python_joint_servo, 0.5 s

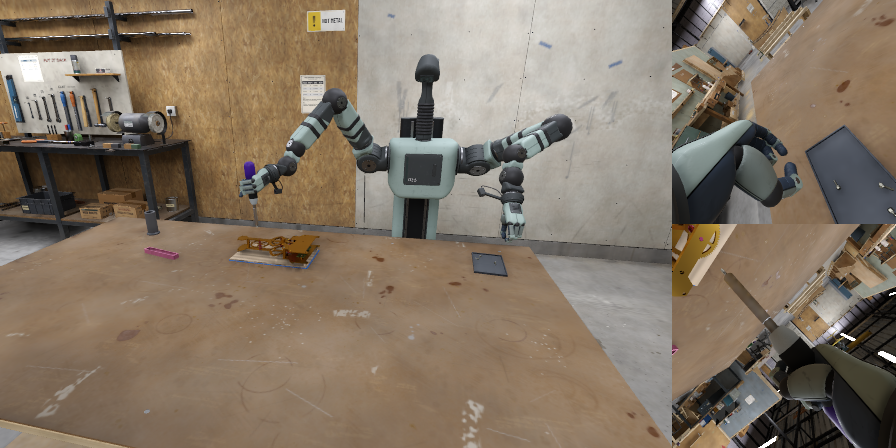R joints 151 21 -42 107 -13 40 -94, 499 -620 228, 27 -95 -18, 95 29 -11, 0, tips 29 53 86, 17 30 59, 5 29 59, -8 26 55. L joints 138 48 42 123 52 13 -18, 492 233 96, -1 -7 -100, -100 -7 1, 5, tips 14 -27 91, 15 -52 92, 6 -37 63, -8 -34 55. Torso joints 598. Base. Camera 1588 -126 526, -93 -14 -34, -15 99 0
right.servo_j([2.644, 0.363, -0.732, 1.870, -0.228, 0.694, -1.639])
right.gripper.move(0.000)
right.move_thumb(0.029, 0.053, 0.086)
right.move_index(0.017, 0.030, 0.059)
right.move_middle(0.005, 0.029, 0.059)
right.move_ring(-0.008, 0.026, 0.055)
left.servo_j([2.402, 0.844, 0.742, 2.148, 0.902, 0.233, -0.307])
left.gripper.move(0.005)
left.move_thumb(0.014, -0.027, 0.091)
left.move_index(0.015, -0.052, 0.092)
left.move_middle(0.006, -0.037, 0.063)
left.move_ring(-0.008, -0.034, 0.055)
torso.move(0.598)
base.move(0.000, 0.000, 0.000)

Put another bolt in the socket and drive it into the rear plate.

right.servo_j([2.528, 0.435, -0.708, 1.781, -0.149, 0.761, -1.589])
right.move_thumb(0.028, 0.056, 0.085)
right.move_index(0.018, 0.038, 0.048)
right.move_middle(0.005, 0.037, 0.048)
right.move_ring(-0.008, 0.035, 0.042)
left.servo_j([2.413, 0.822, 0.730, 2.148, 0.918, 0.249, -0.353])
left.gripper.move(0.006)
left.move_thumb(0.015, -0.026, 0.091)
left.move_index(0.015, -0.053, 0.092)
